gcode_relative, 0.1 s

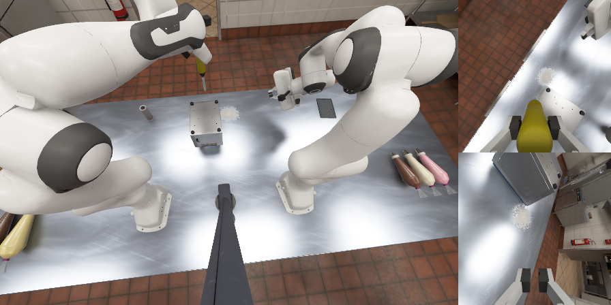R 508 -298 176, 21 84 -49, 57 31 76, 10. L 545 44 410, 26 -38 -89, -83 -55 0, 32. Camera -102 -6 889, 39 -4 -92, -11 -99 0

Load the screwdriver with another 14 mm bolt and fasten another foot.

T1 G91 G1 X-1.7 Y-16.1 Z-2.8 A-4.1 B-5.2 C4.1 S9.8
T2 G91 G1 X-8.2 Y15.1 Z-4.6 A0.4 B-0.2 C-0.6 S0.0
